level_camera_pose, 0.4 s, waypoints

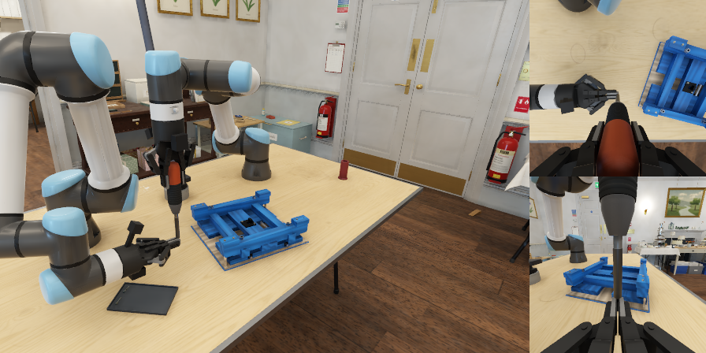R -233 516 752, 67 9 74, 74 0 -67, 2. L -219 327 767, 2 100 -1, 68 -1 73, 36. Camera 624, 1 38 92, 100 -4 0
R442629438567509574574500433002 L445582442502600499568499573036

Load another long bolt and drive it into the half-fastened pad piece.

R442629438567509574574500433016 L445581442502600499568500573001
